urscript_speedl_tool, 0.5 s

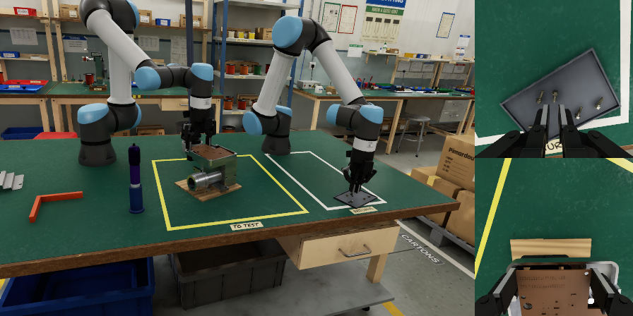R -121 402 1149, -3 100 5, 74 -1 67, 81. L 469 496 1059, 0 100 0, 99 0 13, 11. Camera 544, 2 36 93, 100 -7 0

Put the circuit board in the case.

speedl(in_tool([-0.002, -0.001, 0.005, 0.00, 0.00, 0.00]), a=5) # right
rq_move(24) # right
speedl(in_tool([0.000, 0.000, 0.000, 0.00, 0.00, 0.00]), a=5) # left
rq_move(222) # left
